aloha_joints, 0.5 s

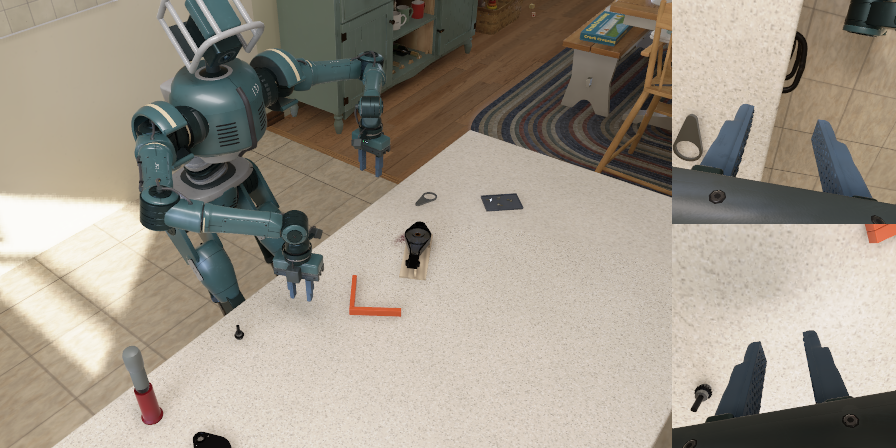R joints 91 40 -103 83 -87 78 -71, 528 -226 100, 0 1 -100, 91 41 0, 32. L joints 66 71 -69 128 -97 93 -35, 349 280 132, 0 -1 -100, -100 0 0, 49. Torso joints 353. Base. Camera 1374 -1027 1199, -53 59 -61, 76 65 -4
[1.148, 1.239, -1.203, 2.229, -1.695, 1.620, -0.615, 0.45, 1.589, 0.696, -1.790, 1.450, -1.520, 1.361, -1.241, 0.29, 0.353, 0.000, 0.000, 0.000]

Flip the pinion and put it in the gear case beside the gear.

[1.148, 1.239, -1.203, 2.230, -1.695, 1.621, -0.614, 0.45, 1.602, 1.053, -1.805, 1.716, -1.569, 1.359, -1.436, 0.22, 0.353, 0.000, 0.000, 0.000]
